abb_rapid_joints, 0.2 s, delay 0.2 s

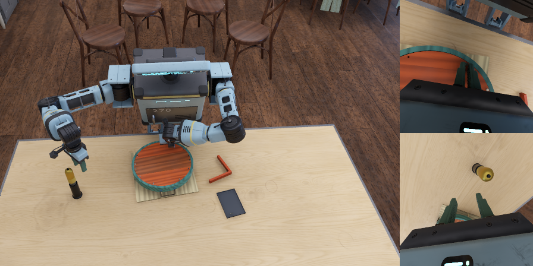R joints 115 71 -69 106 -86 108 -100, 456 -414 247, -1 0 -100, -71 -71 1, 44. L joints 123 6 -110 122 113 -61 107, 202 -14 91, -49 0 -87, -5 100 3, 7. Torso joints 388. Base. Camera 1505 -17 1495, -70 8 -71, 9 100 3
T_ROB_R: MoveAbsJ [114.6,71.2,-68.6,106.0,-86.0,107.9,-99.9], vmax, fine, tool0;
T_ROB_R: g_MoveTo 44.4;
T_ROB_L: MoveAbsJ [123.0,6.2,-109.8,121.7,113.4,-61.0,106.9], vmax, fine, tool0;
T_ROB_L: g_MoveTo 7.0;
Set_torso [387.5];
Set_base [0.0,0.0,0.0];

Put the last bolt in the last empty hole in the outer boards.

T_ROB_L: MoveAbsJ [123.2,6.3,-109.4,121.6,113.9,-61.6,106.3], vmax, fine, tool0;
T_ROB_L: g_MoveTo 21.0;
Set_base [-0.1,0.2,0.0];
